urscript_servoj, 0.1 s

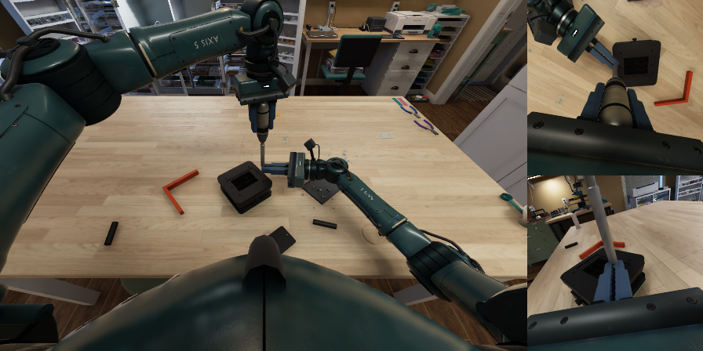R joints 31 24 -38 79 -65 52 -82, 518 -6 859, 17 98 -13, 98 -17 0, 4. L joints 99 8 -87 67 -83 97 -100, 522 4 1013, -1 0 -100, -34 94 0, 33. Torso joints 355. Base. Head 0 48. Camera 108 0 1282, 67 0 -74, 0 -100 0
servoj([0.5448, 0.4137, -0.6682, 1.3728, -1.1302, 0.9154, -1.4229]) # right
rq_move(246) # right
servoj([1.7287, 0.1374, -1.5181, 1.1671, -1.4498, 1.7016, -1.7507]) # left
rq_move(179) # left
set_torso([0.355])
set_base([0.000, 0.000, 0.0000])
set_head([0.0017, 0.8391])

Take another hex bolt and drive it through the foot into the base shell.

servoj([0.5450, 0.4118, -0.6668, 1.3736, -1.1269, 0.9154, -1.4247]) # right
rq_move(242) # right
servoj([1.7245, 0.1395, -1.5181, 1.1713, -1.4496, 1.6958, -1.7502]) # left
rq_move(255) # left
set_base([0.000, 0.000, 0.0001])
set_head([0.0027, 0.8389])
